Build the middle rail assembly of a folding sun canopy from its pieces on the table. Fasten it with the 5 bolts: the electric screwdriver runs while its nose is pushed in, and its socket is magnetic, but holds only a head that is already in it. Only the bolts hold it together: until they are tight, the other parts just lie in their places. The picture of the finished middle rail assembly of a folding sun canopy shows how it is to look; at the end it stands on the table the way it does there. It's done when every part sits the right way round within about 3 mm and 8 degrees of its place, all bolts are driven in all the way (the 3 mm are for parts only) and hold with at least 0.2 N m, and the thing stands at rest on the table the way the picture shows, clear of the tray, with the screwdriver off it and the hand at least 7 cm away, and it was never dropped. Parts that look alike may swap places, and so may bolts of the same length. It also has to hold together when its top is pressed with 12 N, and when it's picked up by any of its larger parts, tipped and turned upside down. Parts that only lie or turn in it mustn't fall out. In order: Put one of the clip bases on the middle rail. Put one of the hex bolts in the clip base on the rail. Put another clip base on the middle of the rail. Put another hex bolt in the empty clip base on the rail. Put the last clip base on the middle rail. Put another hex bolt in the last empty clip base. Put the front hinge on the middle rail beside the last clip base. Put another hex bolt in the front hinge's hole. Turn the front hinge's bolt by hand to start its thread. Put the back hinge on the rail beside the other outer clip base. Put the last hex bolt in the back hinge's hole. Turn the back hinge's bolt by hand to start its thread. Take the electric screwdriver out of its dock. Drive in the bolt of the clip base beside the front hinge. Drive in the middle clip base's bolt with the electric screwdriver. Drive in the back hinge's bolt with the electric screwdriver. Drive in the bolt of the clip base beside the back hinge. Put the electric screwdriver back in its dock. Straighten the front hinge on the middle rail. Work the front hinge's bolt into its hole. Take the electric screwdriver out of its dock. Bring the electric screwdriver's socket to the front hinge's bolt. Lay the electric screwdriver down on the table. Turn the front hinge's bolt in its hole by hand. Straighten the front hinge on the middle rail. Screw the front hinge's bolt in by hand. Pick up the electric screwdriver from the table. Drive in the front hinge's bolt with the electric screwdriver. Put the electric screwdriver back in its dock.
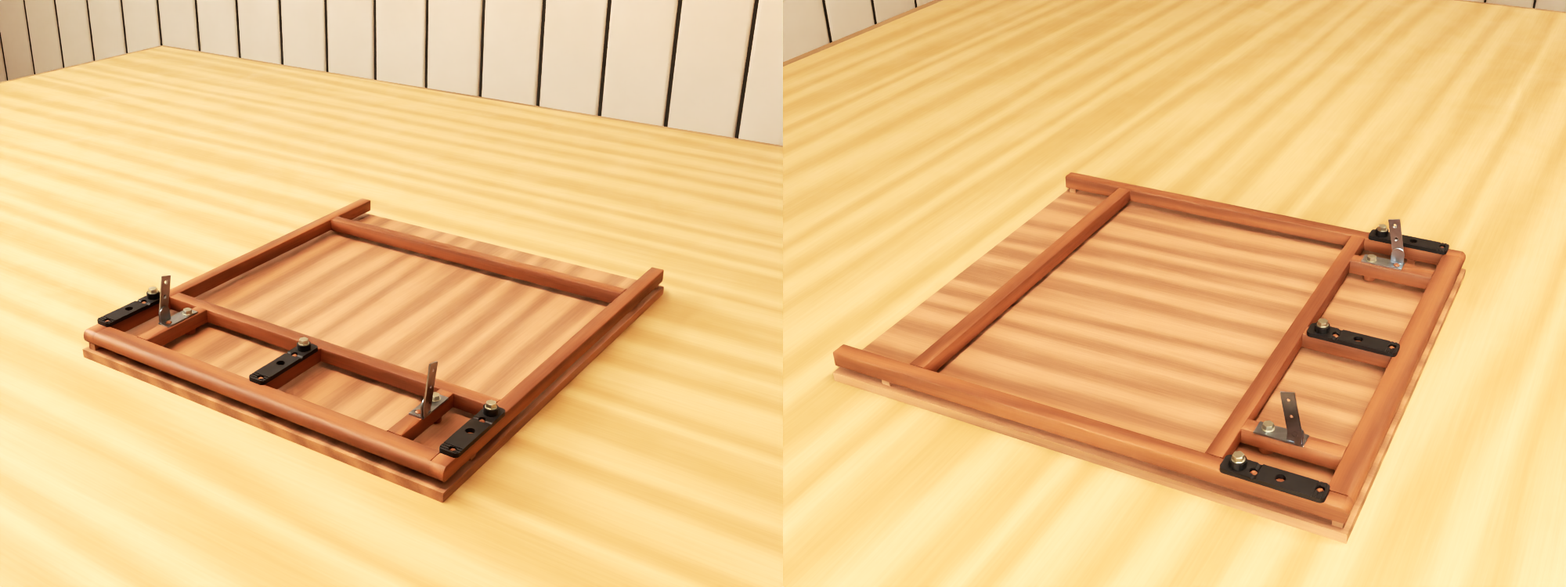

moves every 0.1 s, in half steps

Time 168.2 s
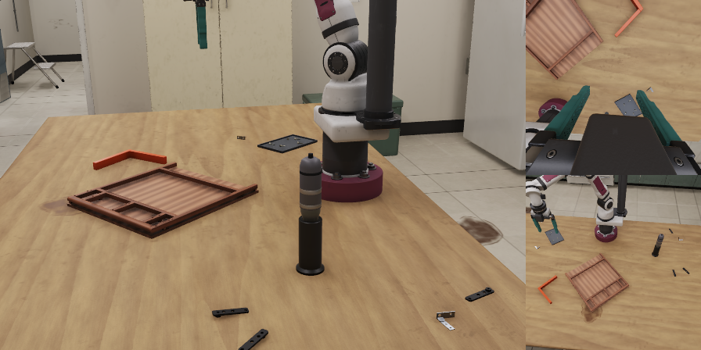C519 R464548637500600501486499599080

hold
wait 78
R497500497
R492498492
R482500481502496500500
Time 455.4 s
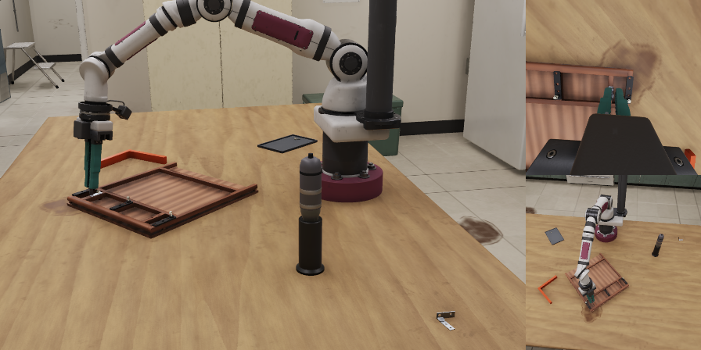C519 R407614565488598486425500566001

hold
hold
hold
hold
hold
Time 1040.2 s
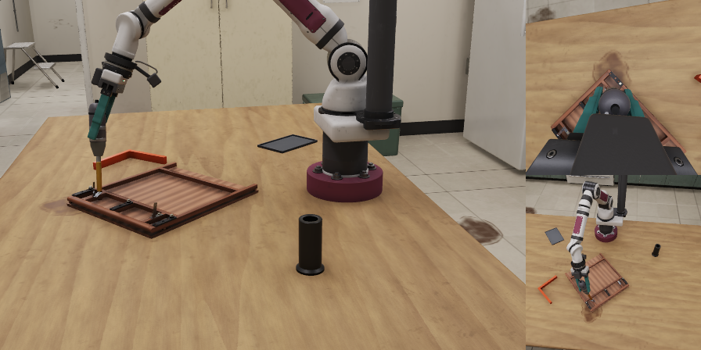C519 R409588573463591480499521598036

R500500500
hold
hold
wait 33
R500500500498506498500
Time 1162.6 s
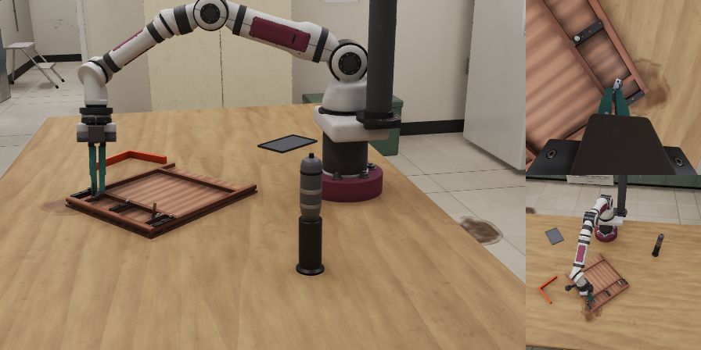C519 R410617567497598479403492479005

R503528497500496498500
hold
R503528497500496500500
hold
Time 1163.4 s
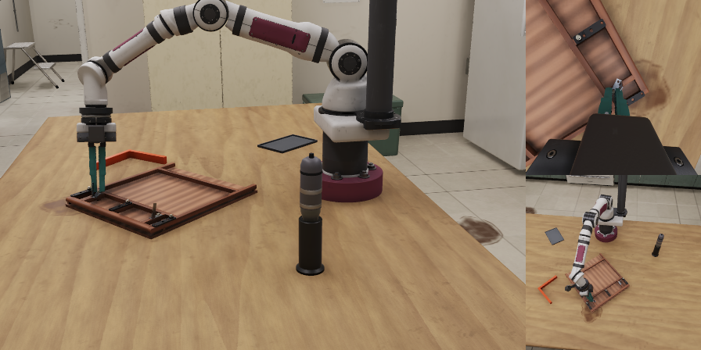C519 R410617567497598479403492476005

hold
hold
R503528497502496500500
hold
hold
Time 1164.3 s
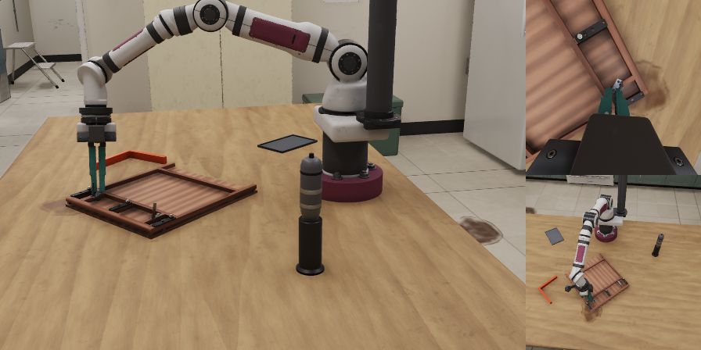C519 R410617567497598479404492474005

R503528497502496500500
hold
R503528497500496500500
hold
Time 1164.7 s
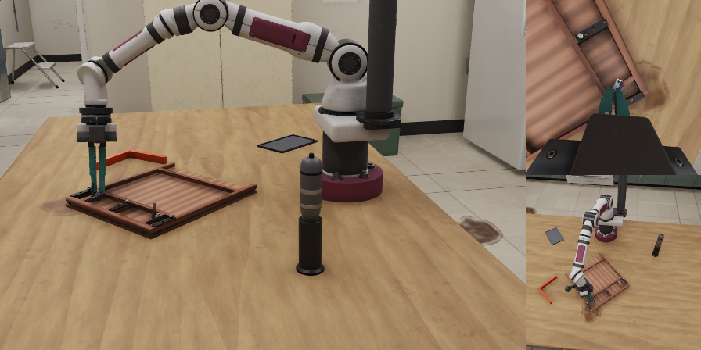C519 R410617567497598479404491473005

hold
R503528497502496500500
hold
hold
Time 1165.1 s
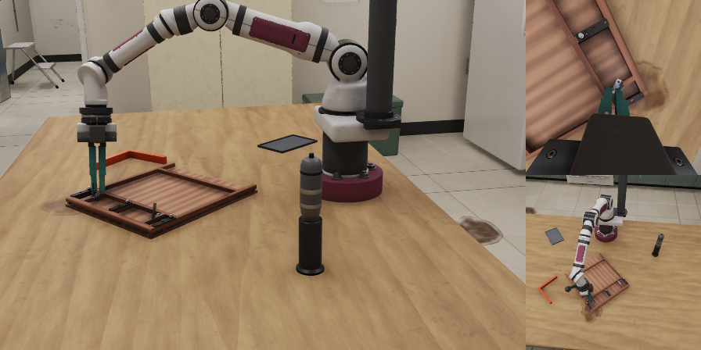C519 R410617567497598479405491472005

hold
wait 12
R503528497500498498500
hold
hold
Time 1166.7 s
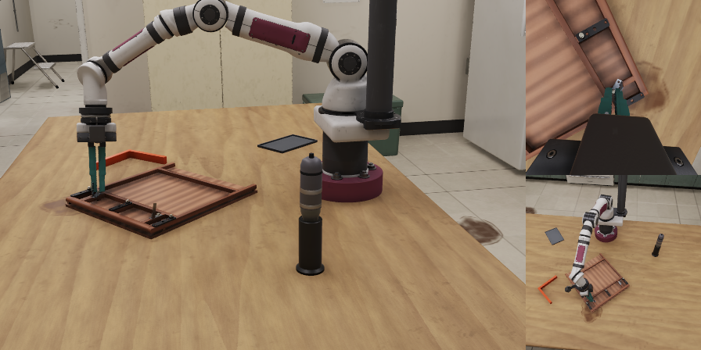C519 R410617567497598479405491471005

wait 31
R503528497502498500509
R502522498
R504512501
R504508501
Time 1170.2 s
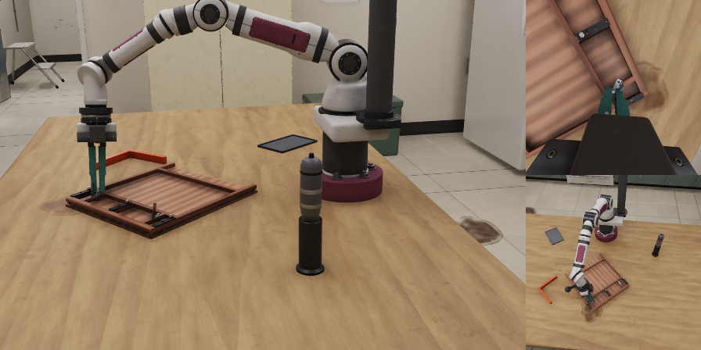C519 R410617567497598479405491470005

R504508501500500498500
R504508501499512496500
R504508501500530492500
R504508501501544488500
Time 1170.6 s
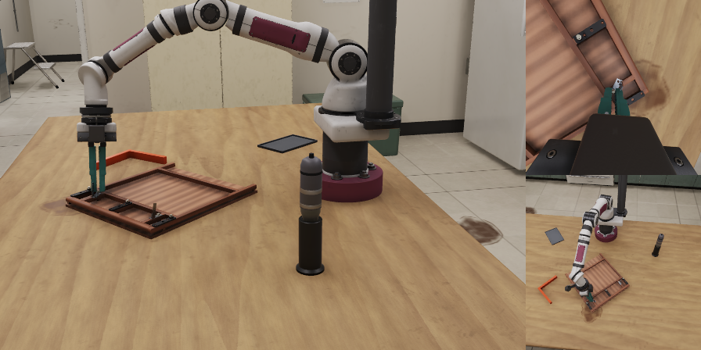C519 R410617567497598479402492480006

R504508501501548488500
R504508501499548487500
R504508501499548487500
R502506500500536492500
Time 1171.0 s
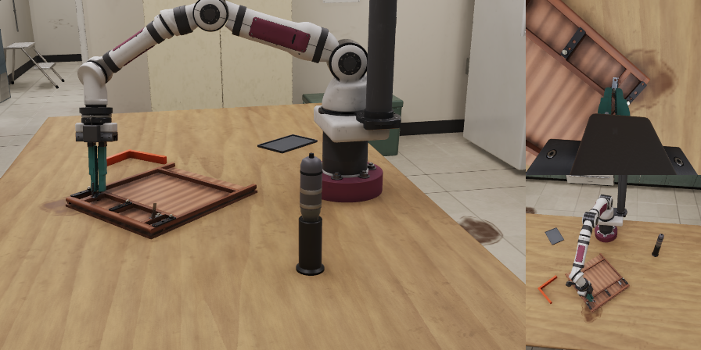C519 R410617567498598479401500513006

R502506498501518496509
hold
hold
hold
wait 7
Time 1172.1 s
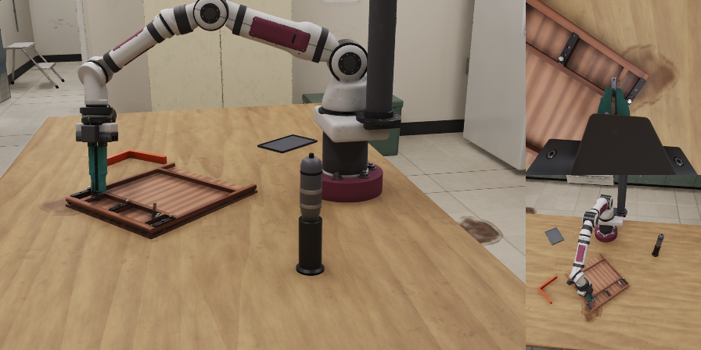C519 R410617567497598480402502521006

R502506498498500498490
hold
hold
hold
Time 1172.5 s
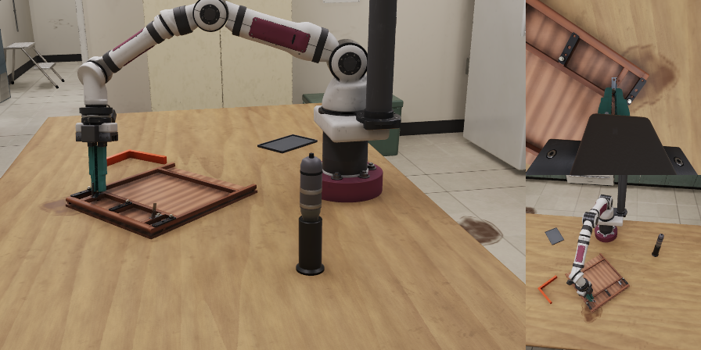C519 R410617567498598479402502521005

hold
hold
hold
R502508498
R502512498
R502516498
R503518497
R501522496
R501526494
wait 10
R501528494502498500500
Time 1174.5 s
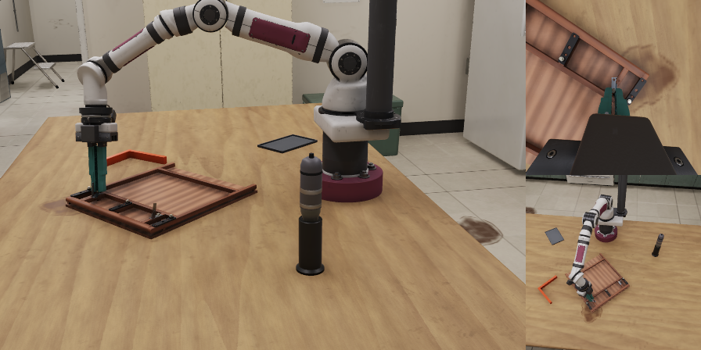C519 R410617567498598479402503521005

hold
R501528494500498500500
R501528494500498500500
hold
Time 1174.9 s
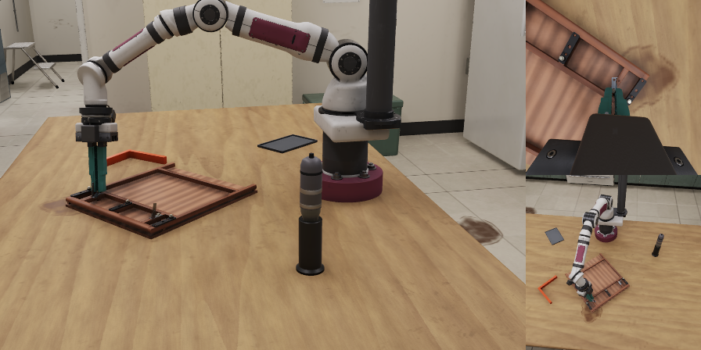C519 R410617567498598479402502520005

R501526494500498500500
R501526494500496500500
R501528494
hold
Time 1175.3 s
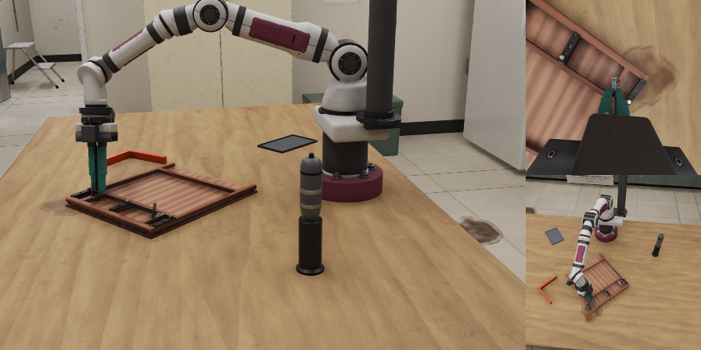C519 R410617567498598479402502518005

R501528494500498500500
R501528494502496500500
hold
R501528494500498500500
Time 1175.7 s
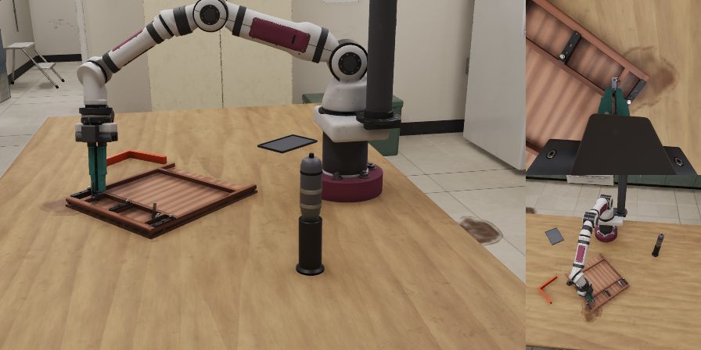C519 R410617567498598479401501517005

R501528494500498500500
hold
R501526494500496500500
hold
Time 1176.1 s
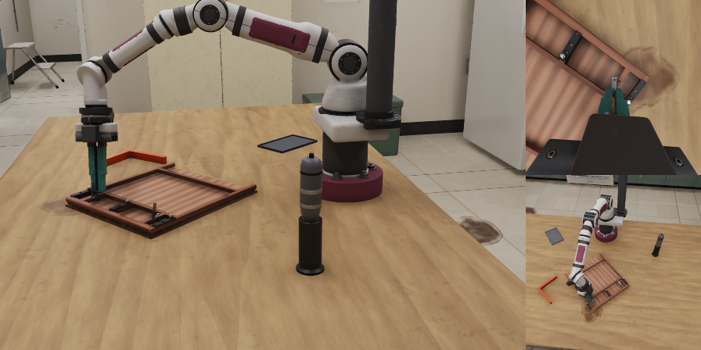C519 R410617567498598479401501516005

hold
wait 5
R503526495500498500500
hold
R501528494502498500500
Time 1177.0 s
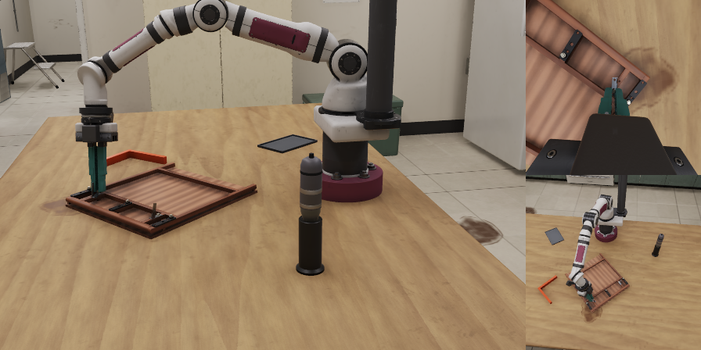C519 R410617567498598479401501514005

hold
R501526494500496500500
hold
R503528495
